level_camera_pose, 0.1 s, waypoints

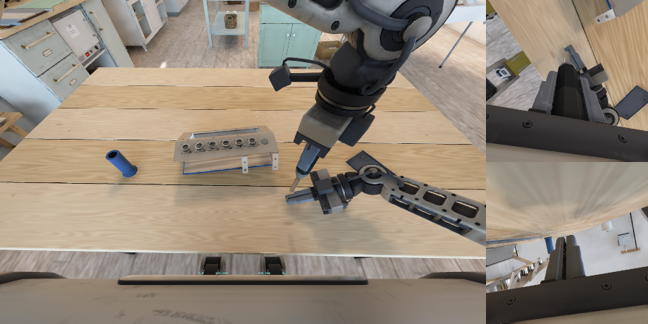R 138 457 186, -90 44 -7, 8 0 -100, 2. L 125 250 185, 0 100 0, 65 0 76, 28. Base. Head 0 55. Camera 491, 0 82 57, 100 0 0
R535614297410544493508500400002 L531562296500600500565500576028 B500500500 E500500

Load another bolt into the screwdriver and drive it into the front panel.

R535614297410544492508499400000 L531569296500600500565500576000 B500500501 E499498
